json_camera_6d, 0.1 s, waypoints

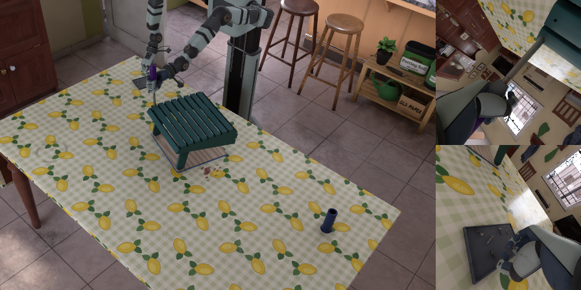R -386 -405 2447, -6 72 69, -47 59 -66, 3, tips 14 28 90, 15 51 92, 5 37 62, -8 34 55. L -295 -237 1898, -20 76 -61, 97 10 -20, 0, tips 30 -52 87, 17 -29 60, 5 -28 59, -8 -25 56. Base. Camera 1449, 7 -72 -69
{"right": {"position": [-0.386, -0.405, 2.447], "rotation": [0.883, 0.362, -0.300, -0.465, 0.587, -0.662], "gripper": 0.003, "thumb": [0.014, 0.028, 0.090], "index": [0.015, 0.051, 0.092], "middle": [0.005, 0.037, 0.062], "ring": [-0.008, 0.034, 0.055]}, "left": {"position": [-0.295, -0.237, 1.898], "rotation": [0.091, 0.639, 0.764, 0.975, 0.099, -0.199], "gripper": 0.000, "thumb": [0.030, -0.052, 0.087], "index": [0.017, -0.029, 0.060], "middle": [0.005, -0.028, 0.059], "ring": [-0.008, -0.025, 0.056]}, "base": [0.000, 0.000, 0.000]}

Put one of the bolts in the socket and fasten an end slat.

{"right": {"position": [-0.386, -0.395, 2.457], "rotation": [0.887, 0.358, -0.292, -0.457, 0.591, -0.664], "gripper": 0.002, "thumb": [0.015, 0.028, 0.090], "index": [0.015, 0.051, 0.091], "middle": [0.005, 0.036, 0.062], "ring": [-0.008, 0.034, 0.055]}, "left": {"position": [-0.295, -0.233, 1.903], "rotation": [0.090, 0.640, 0.763, 0.975, 0.099, -0.198], "gripper": 0.000, "thumb": [0.029, -0.054, 0.086], "index": [0.018, -0.038, 0.048], "middle": [0.005, -0.037, 0.048], "ring": [-0.008, -0.035, 0.043]}, "base": [0.000, 0.000, 0.000]}
